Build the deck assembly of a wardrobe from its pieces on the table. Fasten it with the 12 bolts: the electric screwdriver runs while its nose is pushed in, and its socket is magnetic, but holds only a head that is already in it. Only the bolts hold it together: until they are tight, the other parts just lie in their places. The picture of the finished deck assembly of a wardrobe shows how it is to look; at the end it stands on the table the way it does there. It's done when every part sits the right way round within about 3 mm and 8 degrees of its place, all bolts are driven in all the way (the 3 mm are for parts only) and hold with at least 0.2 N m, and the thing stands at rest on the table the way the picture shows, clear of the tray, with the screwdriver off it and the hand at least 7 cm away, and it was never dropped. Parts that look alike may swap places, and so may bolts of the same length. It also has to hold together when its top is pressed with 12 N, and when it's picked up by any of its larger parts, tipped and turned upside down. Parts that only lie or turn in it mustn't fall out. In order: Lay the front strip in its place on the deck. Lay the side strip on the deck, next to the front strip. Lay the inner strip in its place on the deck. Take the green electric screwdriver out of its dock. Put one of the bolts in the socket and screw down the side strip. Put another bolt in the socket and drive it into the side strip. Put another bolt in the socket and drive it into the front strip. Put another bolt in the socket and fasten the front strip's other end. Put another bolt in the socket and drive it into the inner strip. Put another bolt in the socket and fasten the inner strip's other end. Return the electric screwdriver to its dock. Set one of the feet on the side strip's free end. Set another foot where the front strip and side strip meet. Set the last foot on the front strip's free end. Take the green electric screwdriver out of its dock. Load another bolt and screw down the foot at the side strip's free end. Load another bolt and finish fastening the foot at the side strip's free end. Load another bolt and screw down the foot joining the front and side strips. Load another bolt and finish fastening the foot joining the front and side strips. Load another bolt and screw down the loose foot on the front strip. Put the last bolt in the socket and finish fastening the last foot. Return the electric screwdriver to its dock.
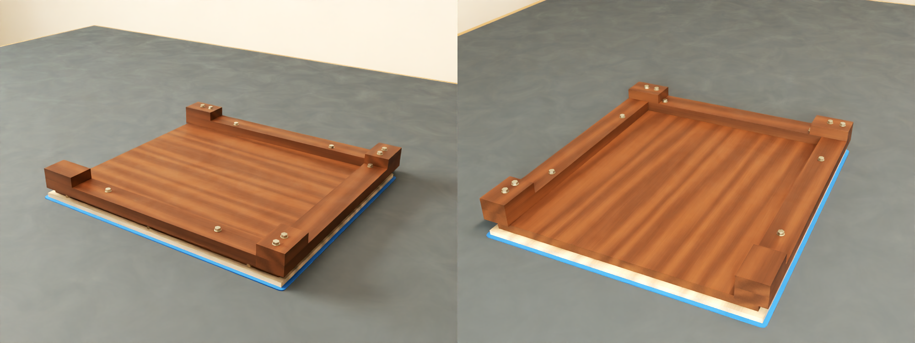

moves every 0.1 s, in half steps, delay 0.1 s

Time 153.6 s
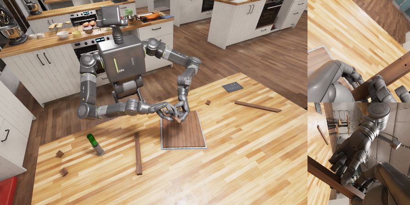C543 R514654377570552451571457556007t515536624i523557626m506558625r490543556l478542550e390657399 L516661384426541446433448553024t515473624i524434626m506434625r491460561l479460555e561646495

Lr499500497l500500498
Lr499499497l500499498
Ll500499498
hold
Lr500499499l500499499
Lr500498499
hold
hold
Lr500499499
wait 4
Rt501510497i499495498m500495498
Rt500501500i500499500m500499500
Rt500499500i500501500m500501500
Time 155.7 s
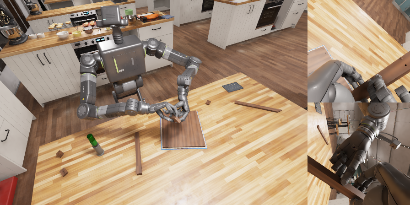C543 R514654377570552451571457556014t515532624i524561626m506561625r490543556l478542550e390657399 L516661384426541446433448553024t515473624i524434626m506434625r490457556l478458551e561646495

Rt500492500r500499505l500498504
Rr500499503l501499506
Rr500500502 Lt502485496
Rr500500502l501500504
R495496502r500500502l500500502
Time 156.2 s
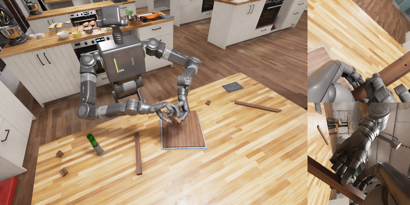C543 R514654377570552451571457556032t515524624i524570626m506570625r490541562l479539557e390657399 L516661384426541446433448553024t516473624i524434626m506434625r490457556l478458551e561646495

R491494505r500500502l500500502
R482486511r500500502
R469478519r500500502e473494501 Lt501485496
R454468527
R446458537r500499501
